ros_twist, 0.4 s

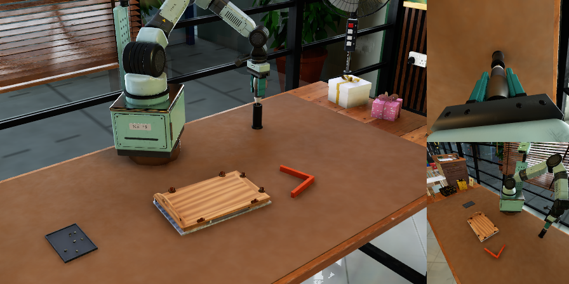R 369 280 163, 0 0 -100, -60 80 0, 37. Camera 485 -1601 875, -14 88 -45, 99 15 -2

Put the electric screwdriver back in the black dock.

twist: {linear: {x: 0.000, y: -0.001, z: -0.040}, angular: {x: 0.00, y: 0.00, z: 0.00}}
gripper: {position: 0.000}
